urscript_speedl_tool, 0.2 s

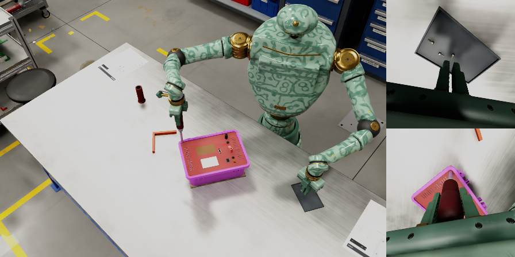R -135 1230 1093, 0 100 0, 21 0 98, 35. L 433 1481 842, -10 99 -7, 61 0 -79, 7. Base. Camera 1521, -4 76 64, 100 6 0

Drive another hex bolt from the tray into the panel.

speedl(in_tool([-0.003, -0.007, 0.004, 0.00, 0.00, 0.00]), a=5) # right
rq_move(203) # right
speedl(in_tool([0.000, 0.000, 0.000, 0.00, 0.00, 0.00]), a=5) # left
rq_move(236) # left
set_base([0.000, 0.000, 0.00])
